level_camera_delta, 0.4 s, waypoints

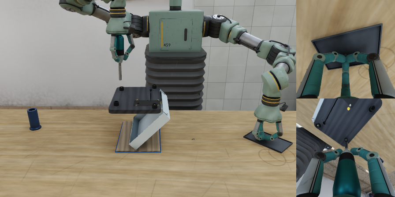R -112 209 968, 0 100 0, -99 0 -13, 23, tips 0 -17 146, 19 11 146, -16 9 146. L 439 507 838, -1 100 0, 84 1 -55, 0, tips 0 8 131, 7 -4 131, -6 -4 131. Base. Camera 515, 0 37 93, 100 1 0

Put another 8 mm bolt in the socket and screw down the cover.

R500499500500500500485t501527484i469480477m530482477 L500490500t500499500i498501498m502501499 B500500500
